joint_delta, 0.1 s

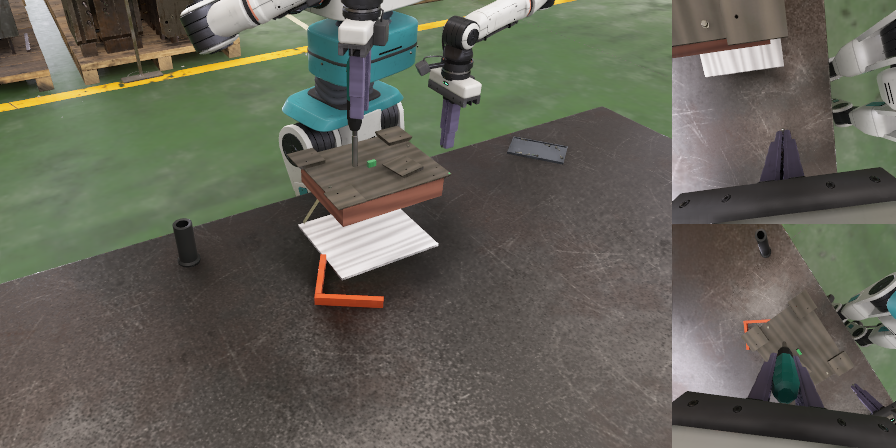R joints 90 69 -65 107 -82 114 -173, 402 -366 333, 0 0 -100, -53 85 0, 27. L joints 85 7 -97 98 -96 83 -12, 368 -37 129, 0 0 -100, -97 23 0, 2. Torso joints 392. Base. Camera 1111 -1067 802, -60 54 -59, 67 74 0

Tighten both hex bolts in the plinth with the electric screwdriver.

R486497517501495506504490 L500471499480502499509498 T501 B500500500
